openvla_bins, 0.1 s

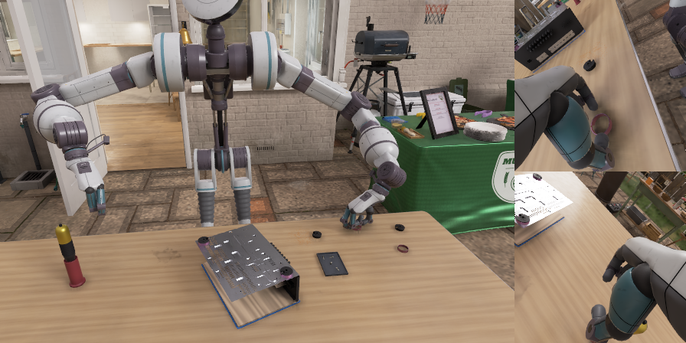R -496 122 1055, 1 91 42, 53 35 -77, 28, tips 24 24 133, 25 92 135, 9 55 93. L 401 225 1358, 1 91 42, 92 -18 35, 28, tips 24 -24 133, 25 -92 135, 9 -54 93. Base. Camera 782, -1 -91 -42

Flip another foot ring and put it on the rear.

128 128 128 128 128 128 61 128 128 128 128 128 128 128 128 128 128 128 128 128 128 128 60 128 128 128 128 128 128 128 128 128 128 128 128
